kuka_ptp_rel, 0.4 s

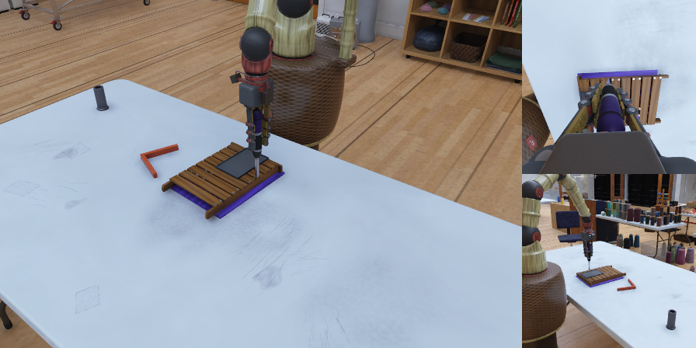R joints -23 15 37 91 1 36 -64, 537 218 167, 2 2 -100, 100 -7 2, 29. Torso joints 255. Base. Camera 1415 891 828, -65 -49 -58, -60 80 0

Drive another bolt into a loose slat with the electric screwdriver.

PTP_REL {A1 0.00, A2 0.04, A3 0.02, A4 -0.02, A5 0.00, A6 -0.05, A7 0.00}
GRIP(0.0)
